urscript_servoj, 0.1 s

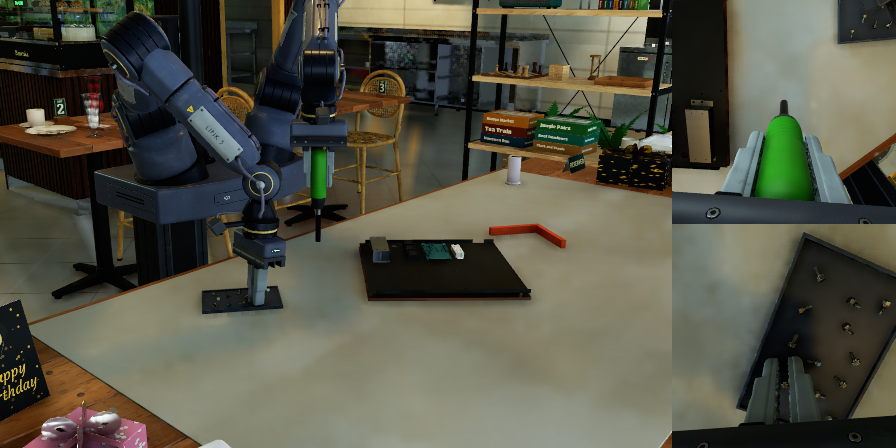R joints 24 54 21 99 -66 47 144, 471 -259 16, -2 -9 -100, -98 18 0, 7. L joints -36 48 0 86 -19 59 0, 446 -61 200, -1 -1 -100, -74 -68 1, 32. Torso joints 532. Base. Camera 1395 -1073 546, -63 71 -30, 75 67 1
servoj([0.4157, 0.9478, 0.3624, 1.7259, -1.1466, 0.8122, 2.5066]) # right
rq_move(239) # right
servoj([-0.6292, 0.8453, 0.0025, 1.5020, -0.3305, 1.0281, 0.0018]) # left
rq_move(182) # left
set_torso([0.532])
set_base([0.000, 0.000, 0.0000])

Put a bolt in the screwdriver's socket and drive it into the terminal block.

servoj([0.4162, 0.9519, 0.3611, 1.7220, -1.1473, 0.8102, 2.5047]) # right
rq_move(255) # right
servoj([-0.6291, 0.8444, 0.0029, 1.5007, -0.3301, 1.0303, 0.0009]) # left
rq_move(254) # left
